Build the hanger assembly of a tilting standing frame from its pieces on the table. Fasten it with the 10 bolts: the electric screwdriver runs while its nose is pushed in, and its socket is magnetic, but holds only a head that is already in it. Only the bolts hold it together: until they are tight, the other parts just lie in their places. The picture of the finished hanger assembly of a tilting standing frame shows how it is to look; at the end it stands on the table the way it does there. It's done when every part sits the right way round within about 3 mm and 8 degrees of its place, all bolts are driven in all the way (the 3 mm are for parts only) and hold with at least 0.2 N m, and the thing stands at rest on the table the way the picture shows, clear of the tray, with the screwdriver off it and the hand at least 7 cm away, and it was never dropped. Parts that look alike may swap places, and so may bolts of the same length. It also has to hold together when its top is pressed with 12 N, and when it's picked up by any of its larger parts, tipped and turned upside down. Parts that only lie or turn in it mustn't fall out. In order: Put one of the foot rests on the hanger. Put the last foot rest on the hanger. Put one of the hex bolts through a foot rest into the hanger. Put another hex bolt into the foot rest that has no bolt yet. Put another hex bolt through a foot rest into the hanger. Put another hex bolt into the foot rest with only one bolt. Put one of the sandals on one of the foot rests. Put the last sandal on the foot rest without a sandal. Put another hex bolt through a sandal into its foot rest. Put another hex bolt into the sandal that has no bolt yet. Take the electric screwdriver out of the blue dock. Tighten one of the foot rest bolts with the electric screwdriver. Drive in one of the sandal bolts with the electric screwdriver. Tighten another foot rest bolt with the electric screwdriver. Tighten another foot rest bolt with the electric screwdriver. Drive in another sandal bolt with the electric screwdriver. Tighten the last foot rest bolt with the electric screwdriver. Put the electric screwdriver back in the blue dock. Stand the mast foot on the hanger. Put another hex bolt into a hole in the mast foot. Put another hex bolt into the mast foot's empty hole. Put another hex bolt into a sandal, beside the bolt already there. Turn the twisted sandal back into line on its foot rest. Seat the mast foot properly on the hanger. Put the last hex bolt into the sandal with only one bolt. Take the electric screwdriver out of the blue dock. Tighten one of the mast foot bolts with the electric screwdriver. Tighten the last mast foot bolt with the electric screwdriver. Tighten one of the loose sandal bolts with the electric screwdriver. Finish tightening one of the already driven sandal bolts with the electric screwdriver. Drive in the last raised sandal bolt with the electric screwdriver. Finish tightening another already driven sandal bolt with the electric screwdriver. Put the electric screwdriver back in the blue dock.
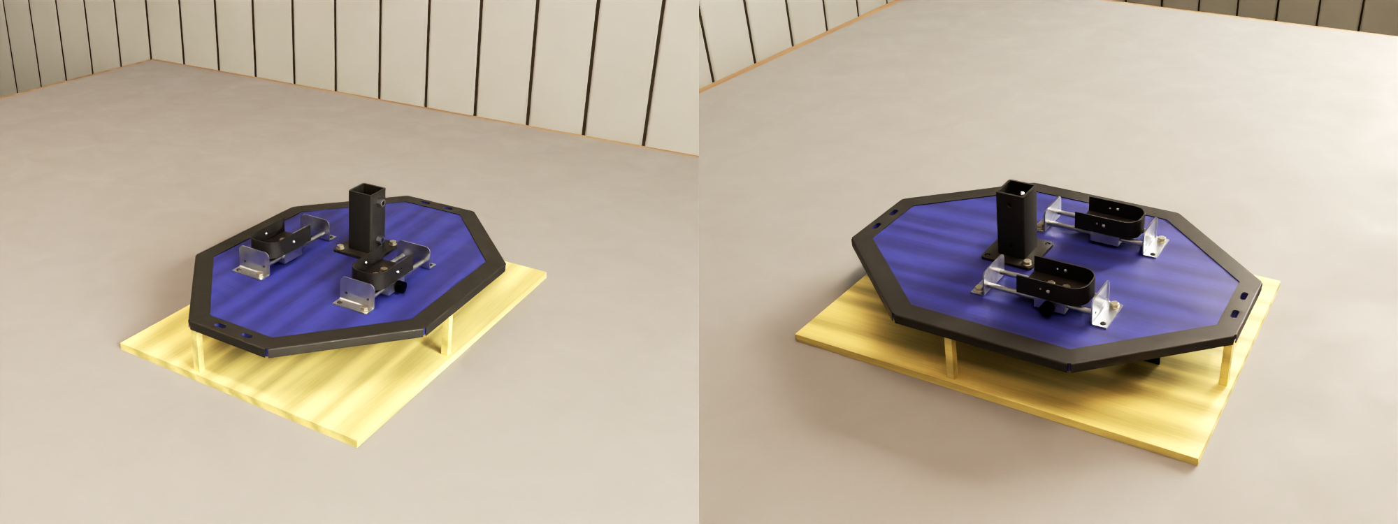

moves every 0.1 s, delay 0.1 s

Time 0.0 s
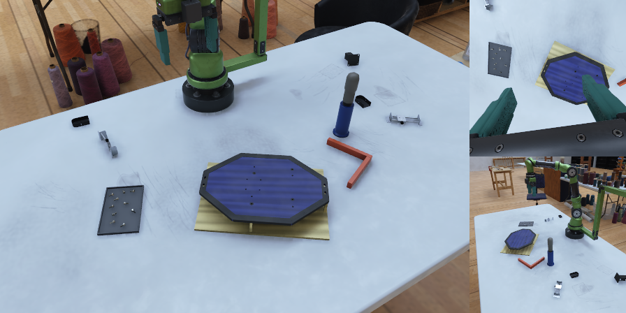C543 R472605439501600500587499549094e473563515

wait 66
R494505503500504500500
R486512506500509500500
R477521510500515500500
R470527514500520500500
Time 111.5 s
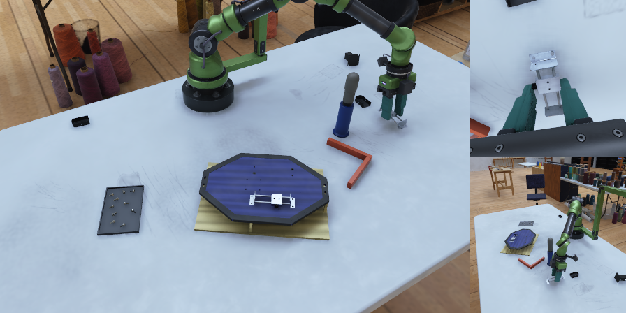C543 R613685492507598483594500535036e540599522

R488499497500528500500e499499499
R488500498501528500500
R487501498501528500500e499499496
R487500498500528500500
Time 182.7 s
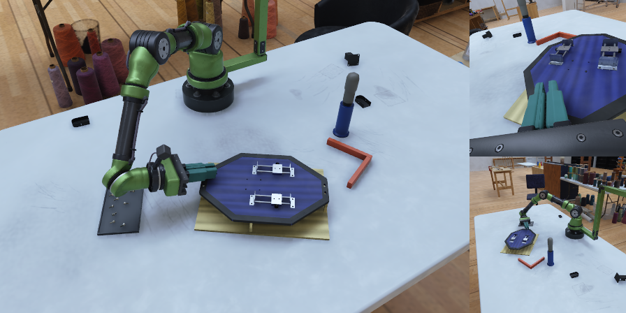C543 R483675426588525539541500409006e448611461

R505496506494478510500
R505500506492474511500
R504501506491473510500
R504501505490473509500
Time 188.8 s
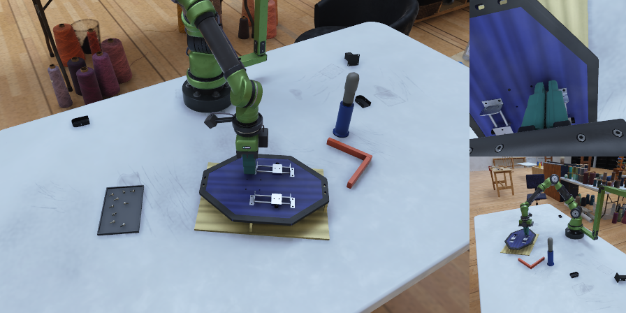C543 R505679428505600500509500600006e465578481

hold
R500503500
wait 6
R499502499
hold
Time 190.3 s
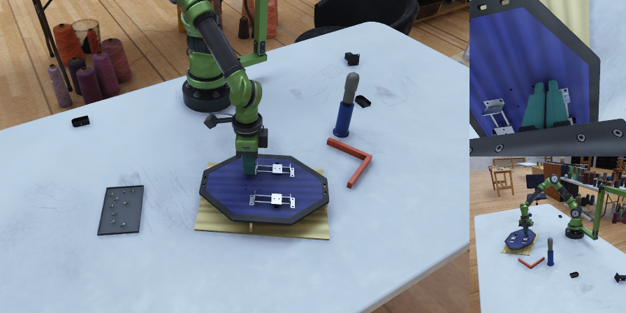C543 R505679428505600499509500600006e464578481

hold
R500502501
hold
hold
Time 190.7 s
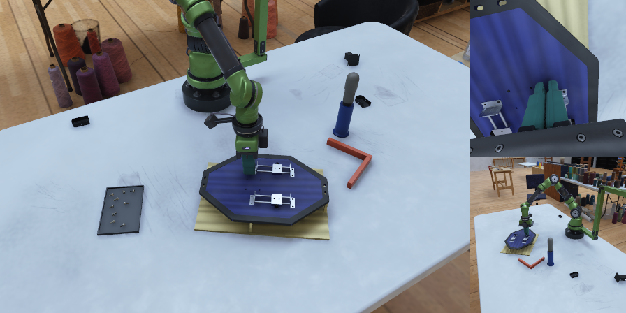C543 R505679429505600500509500600006e464578481

R500500500
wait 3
R500501500
R500502499
R500502499
hold
R500500500500500500514
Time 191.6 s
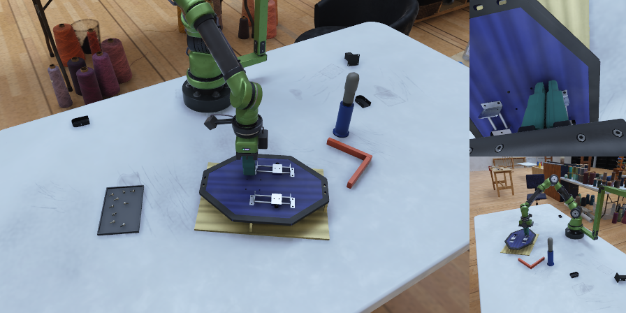C543 R505680428505600500509500600006e464579481

R500500500500500500504
hold
hold
hold
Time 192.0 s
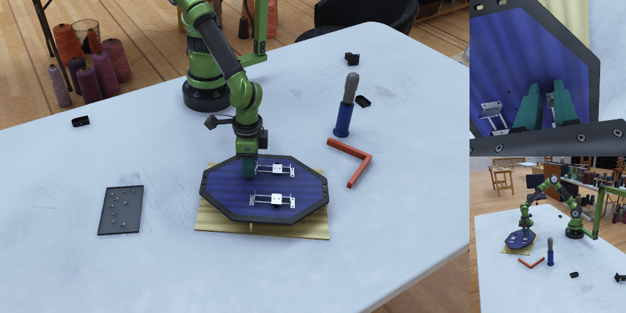C543 R505680428505600500509500600018e464579481

hold
hold
hold
hold
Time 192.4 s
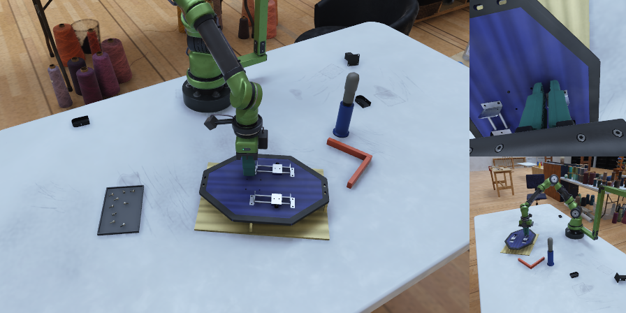C543 R505680428505600500509500600010e464579481

hold
hold
hold
hold
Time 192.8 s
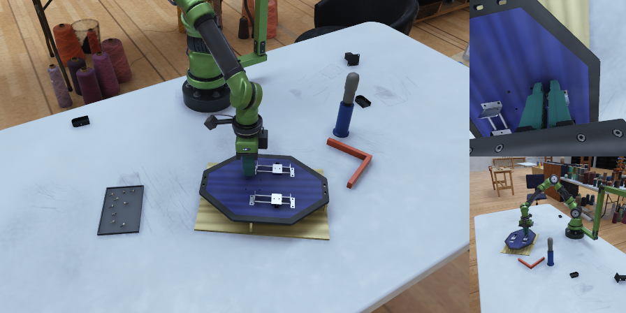C543 R505680428505600500509500600010e464579481

hold
hold
hold
hold
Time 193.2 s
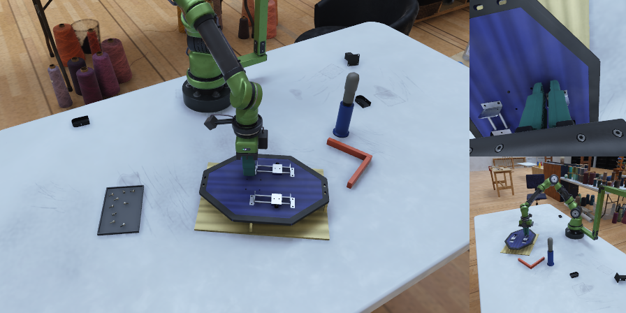C543 R505680428505600500509500600010e464579481

hold
hold
hold
hold
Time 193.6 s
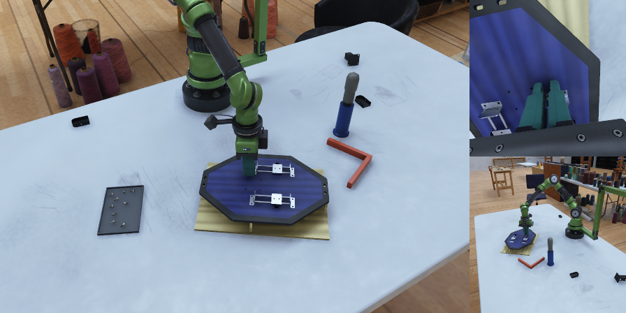C543 R505680428505600500509500600010e464579481

hold
hold
hold
hold
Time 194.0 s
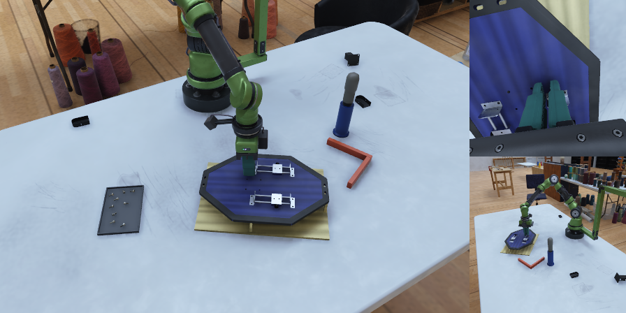C543 R505680428505600500509500600010e464579481

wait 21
R500495499
R500489499
R500481500
R497477500
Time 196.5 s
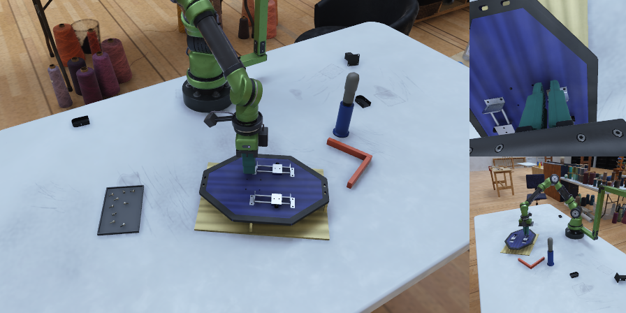C543 R505677428505600500509500600010e464578482

R486479495500497500500
R473485489500493501500
R461494485500490501500
R454501482500488501503e488504498
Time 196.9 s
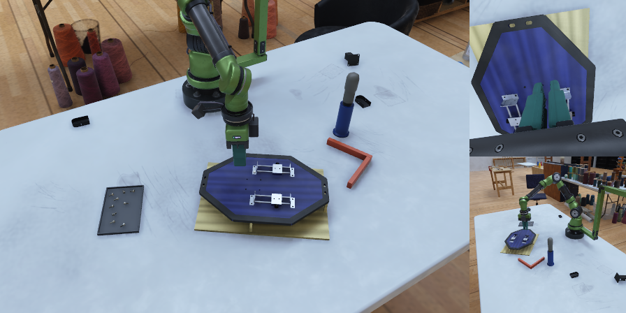C543 R494669424504600500500500600010e460576486

R451505480500488501500e493505495
R452506479500488501500e495506493
R452507479500487501500e493509490
R451509480500487501500e492511488
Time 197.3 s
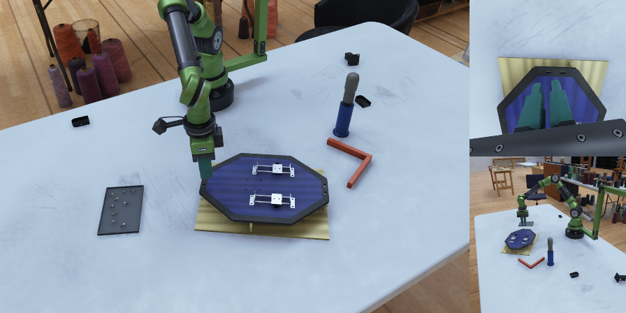C543 R476671417504600501484500599013e458578484

R451513480499487502500e492513487
R451516480499488502500e491516485
R452519480499488501500e491519483
R454520480499488501500
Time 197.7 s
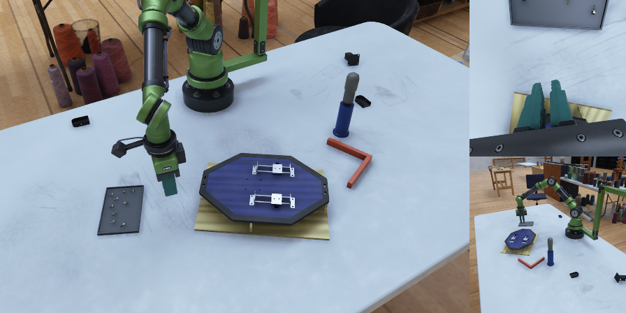C543 R455677408502600501466500594013e454584478

R456520481499488501500
R458518483499490501500e487525484
R467513487499492501500
R479508491499494501500
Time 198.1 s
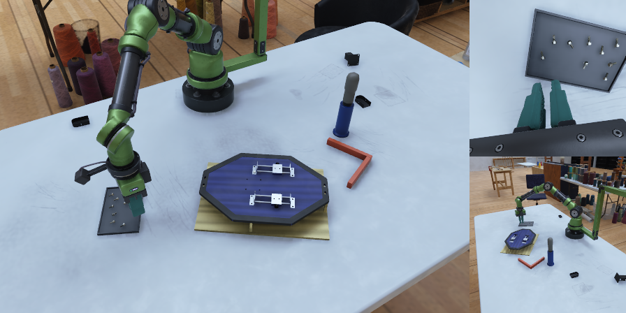C543 R437685400501600500451500587013e448594471

R489504495
hold
hold
hold
hold
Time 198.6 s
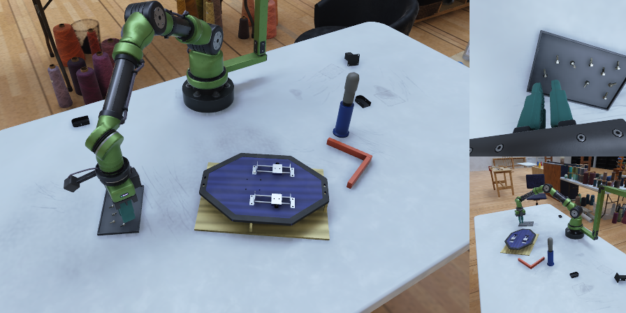C543 R433686398500600500448500585013e446598469

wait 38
R499503499500499500500
R498508498500497500500
R497511498501497500500
R497511499500498500500
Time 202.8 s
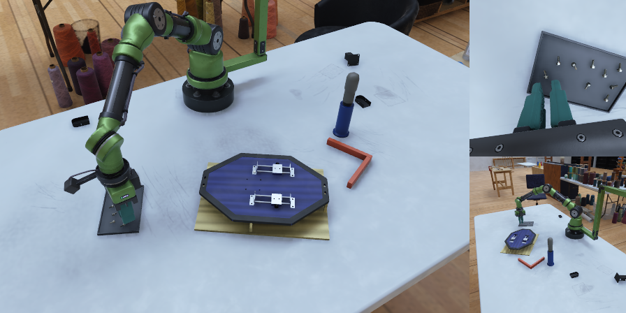C543 R433688398500600500446500584013e446599468

R498510500
R500508500
R501506500
hold
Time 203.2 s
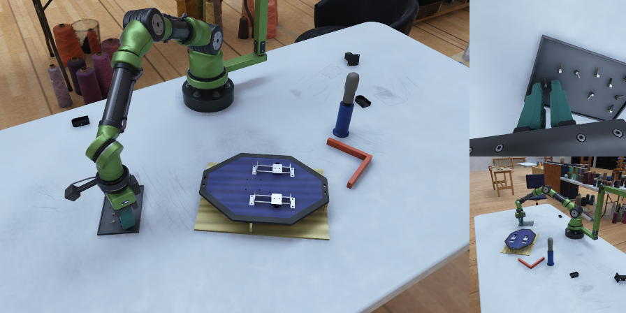C543 R432692398500600500445500583013e445601467

hold
R500501500501500500495
hold
R500501500500500500500
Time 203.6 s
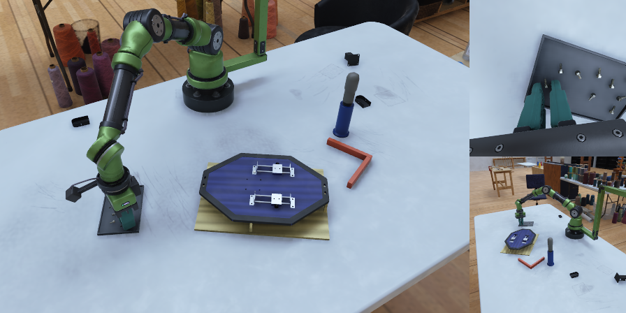C543 R432692398500600500445500583013e445602467

R500501501500500500497
R500501501500500500497
hold
hold
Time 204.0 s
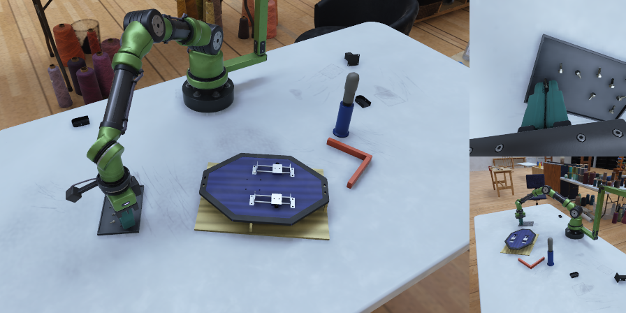C543 R432692398500600500445500583006e445602467

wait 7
R500499500
R501490500
R506481501
R521479504500499500500
R536481508501499499500
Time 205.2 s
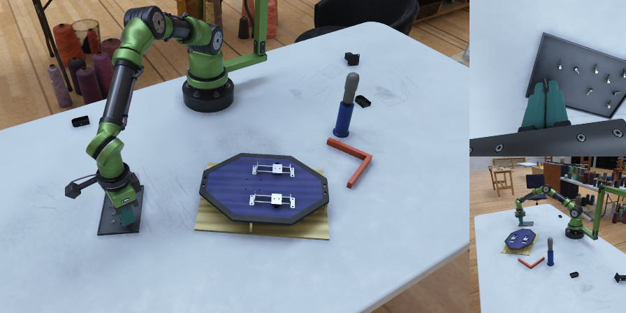C543 R433688398500600500445500583006e446599468

R546483509501499499500
R550484510501499499500
R551484512501498499500
R551485513
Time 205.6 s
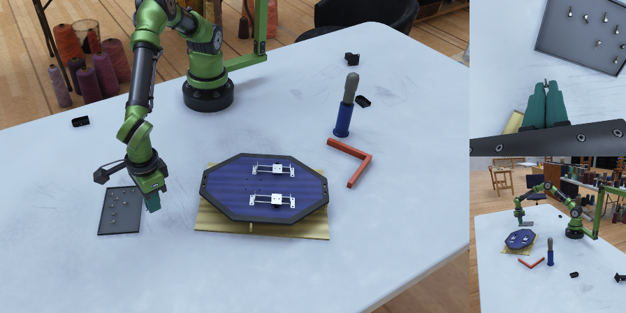C543 R451681402501600501443500582006e454590472

R552487512501499499500
R552489512501498498500
R552491511
R553492510501499499500
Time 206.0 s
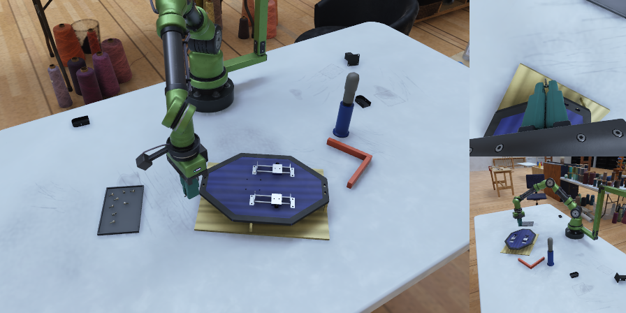C543 R473675407503600502441500581006e462584475

R554494509501498499500
R553495510501498499500
R553496511501499499500
R554497511501499499500
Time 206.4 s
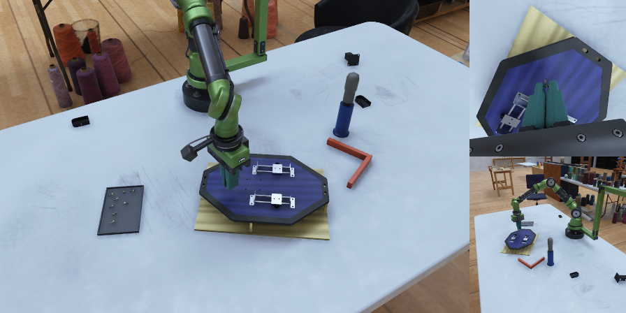C543 R496672412504600503439500580006e471582476

R554499511501498498500
R554501511
R554503511501498499500
R553505511501498499500
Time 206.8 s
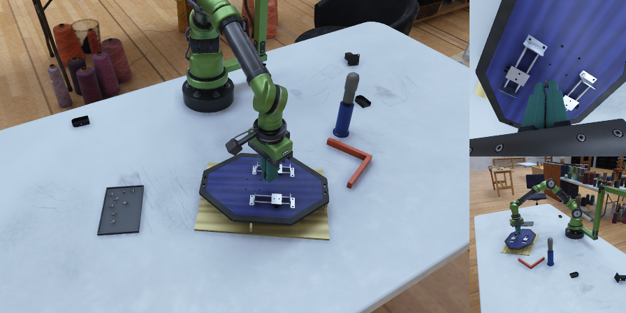C543 R519672416505600504438500578006e481583475

R550505510
R544505509500499499500
R531508506
R517510503
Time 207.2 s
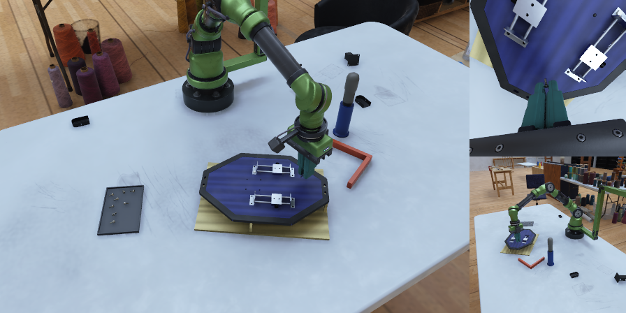C543 R541674421506600506436499577006e491588473

R506507501
R502502500
hold
hold
hold
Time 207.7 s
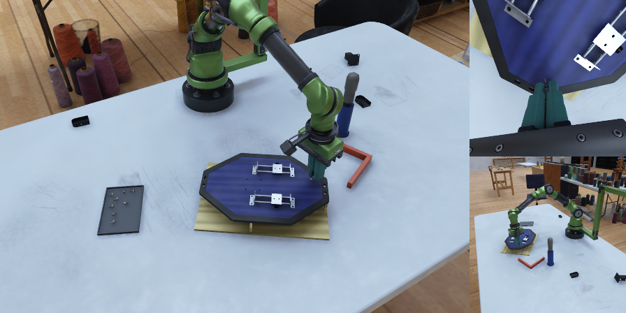C543 R545677422506600506436500577006e494590472

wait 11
R500502499
R500506498
R499509498
R499509498
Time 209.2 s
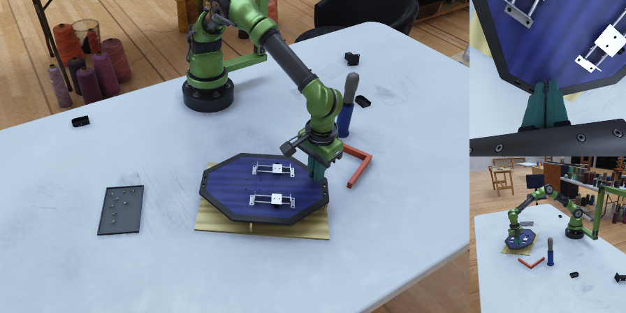C543 R545678421506600506436500577006e494591472

R499507499
hold
R500501500500500500514
hold
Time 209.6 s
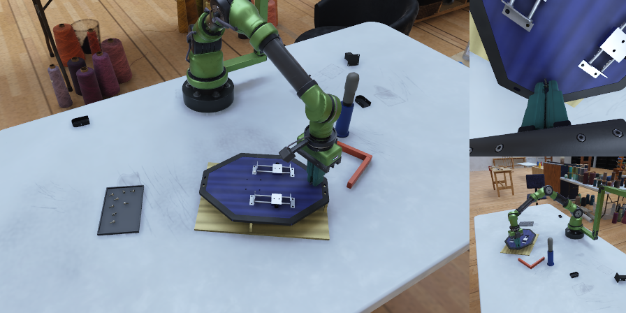C543 R545681421506600506436500577006e494592471

hold
hold
hold
hold
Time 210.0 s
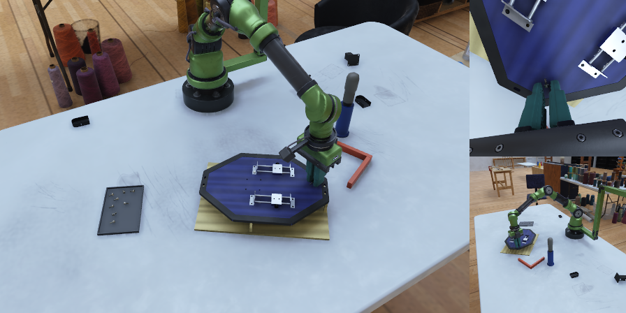C543 R545681421506600506436500577018e494592471

hold
hold
hold
hold
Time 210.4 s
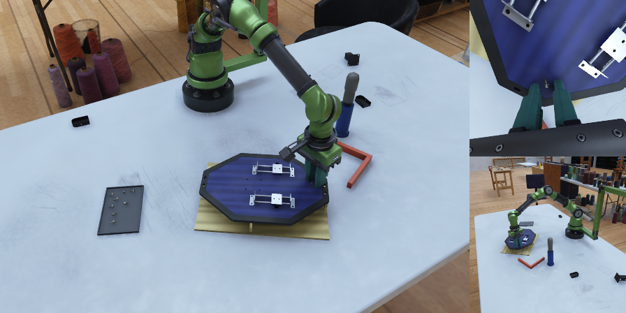C543 R545681421506600506436500577020e494592471

hold
hold
hold
hold
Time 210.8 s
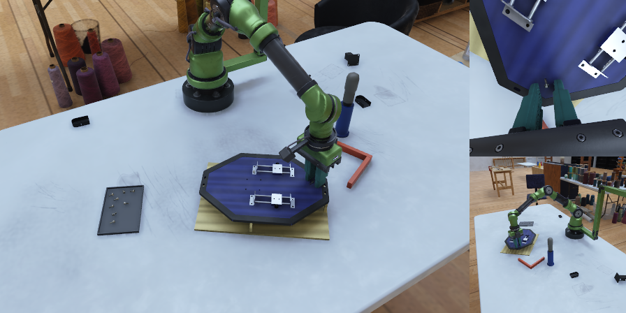C543 R545681421506600506436500577020e494592471

hold
hold
hold
hold
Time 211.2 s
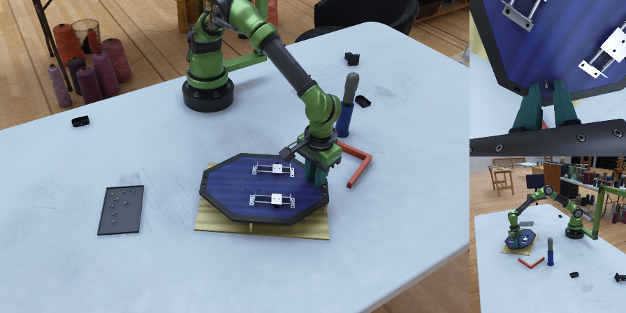C543 R545681421506600506436500577020e494592471

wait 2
R500500500
R499498499496500505500
R499496499491500511500
R498495499486500517500
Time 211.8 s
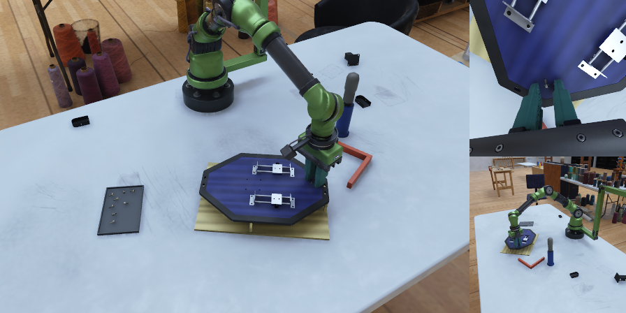C543 R545680421499600499436500577020e498591473

R497494498483500520500
R497494498482501522500
R498495497480501524500
R498496497479500526500
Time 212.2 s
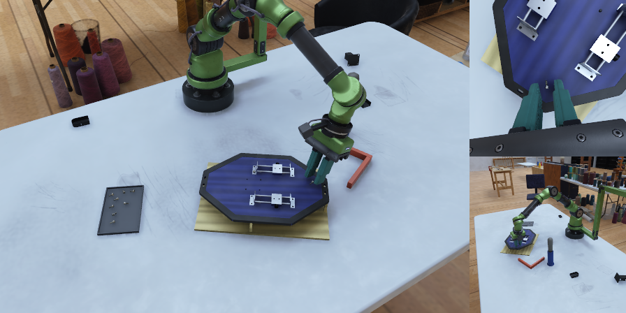C543 R543678420472593478437500578020e507589480

R498496498479500526500
R498497499479501526500
R499498499479501525500
R499499499480500524500
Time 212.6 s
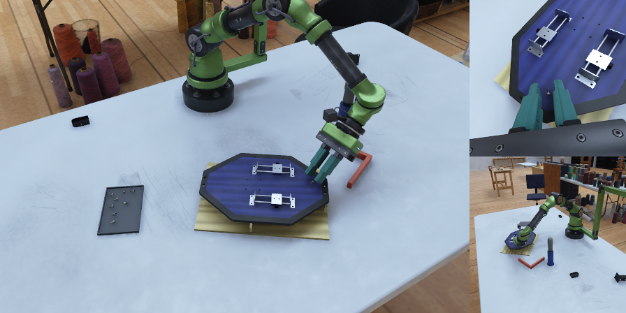C543 R543676419438560450438500578020e529600491

R499500500482500522500
R499501500485500519500
R500502500487500516500
R500502500492500510500
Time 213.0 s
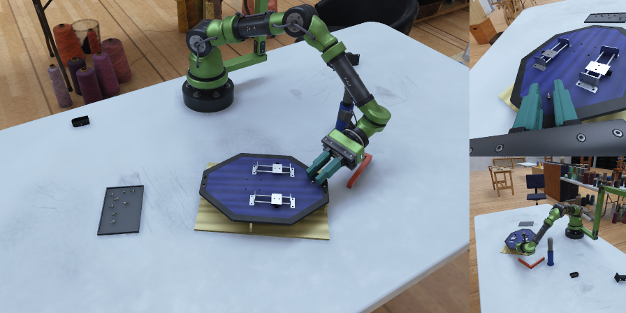C543 R542676419426531441438501578020e538611495

hold
hold
hold
hold
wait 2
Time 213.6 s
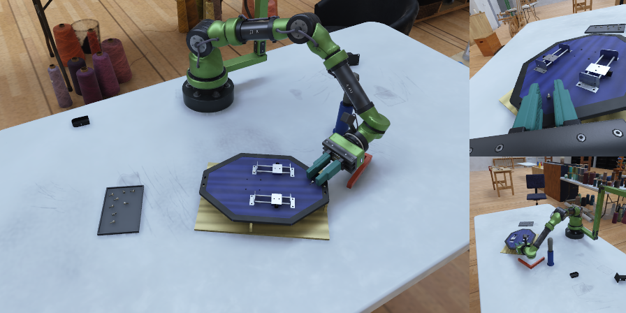C543 R542677419424524439438501578020e541617497

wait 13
R499500499
R498501498500501500500
R498502498
R499503498500501500500
hold
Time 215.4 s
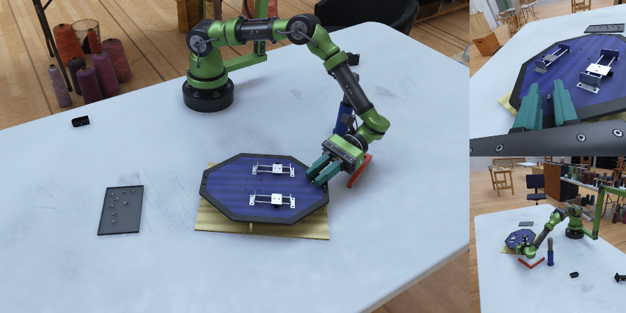C543 R542677419424524440438501579020e540618496

hold
R500501500500500500480
hold
hold
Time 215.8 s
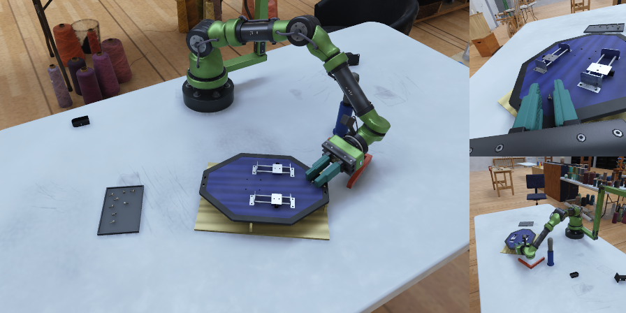C543 R542677418423523440439501579020e540618496

hold
hold
hold
hold
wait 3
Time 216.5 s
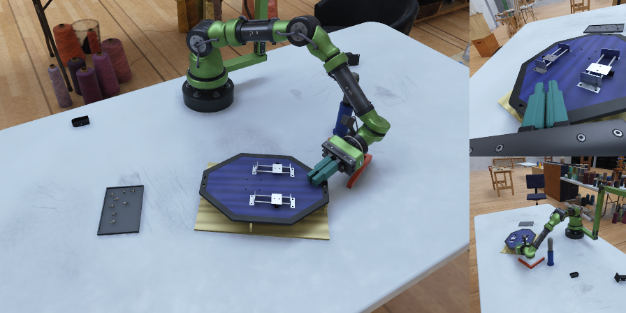C543 R542677418423523440439501579006e541618496

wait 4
R500500500501500499500
R497494499502501497500
R492489497504504494500
R483491495508508488500
R476496493512512482500
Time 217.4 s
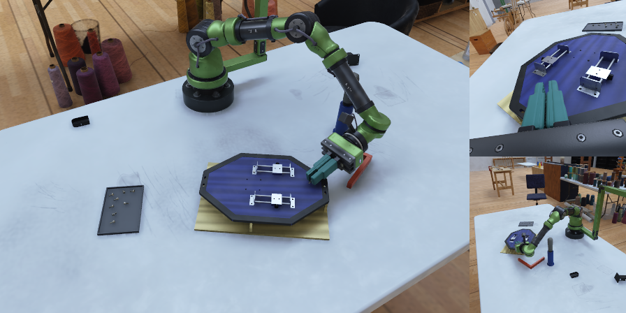C543 R540675418423528443441501581006e539614495

R473498491513513479500
R473499491512513478500
R473500492511514477500e461475475
R474500492510514476500
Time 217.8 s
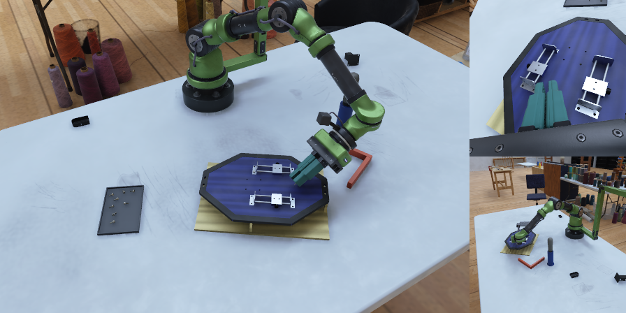C543 R529674414427559464457501590006e526602486

R474500492509514476500
R475500492507513476500
R476499491506513475500
R476498491505514475500
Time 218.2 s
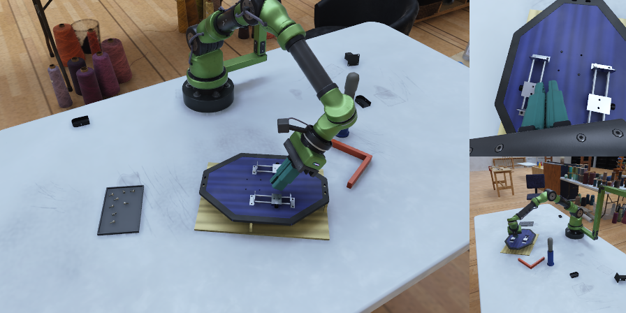C543 R518674411448585487476500597006e509593477

R477497490503514475500
R477496489502514475500
R478497489501513475500
R481500489500512478500
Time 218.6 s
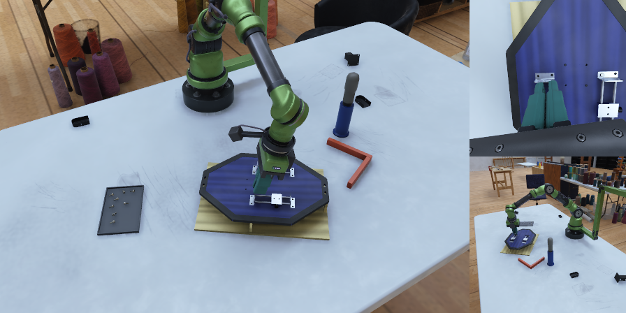C543 R508673406482598499496500600006e491588473

R488508493499508486500
R494514497500504493500
R498511499
hold
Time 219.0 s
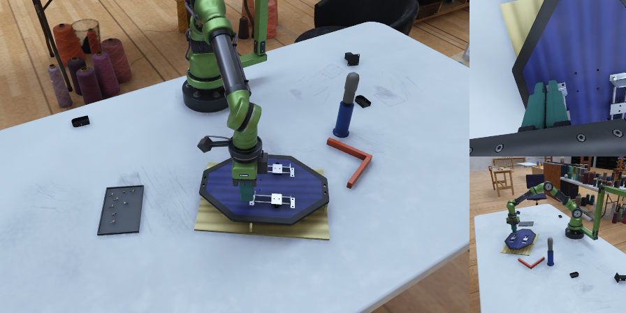C543 R503676403505600500509499600006e480587471

hold
R500500500
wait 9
R500501500
R500504502
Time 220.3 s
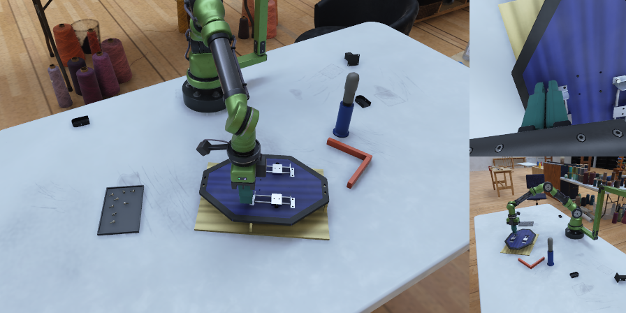C543 R503677403505600500509499600006e480588471

R500507504
R500506503
R500504502
R500503501
